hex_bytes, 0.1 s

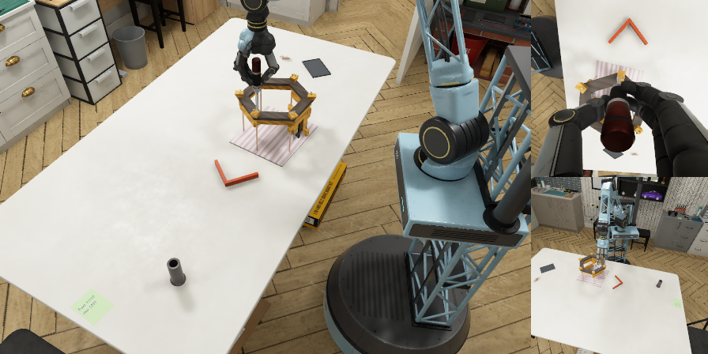R -26 802 1207, -1 100 -1, -91 0 41, 16, tips 0 -24 174, 30 10 175, 0 16 177, -30 95 176. Base. Camera 1154, 0 73 68, 100 0 0

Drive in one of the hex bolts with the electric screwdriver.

800800800800800800FDE800800800800800800800800800800800800800800800
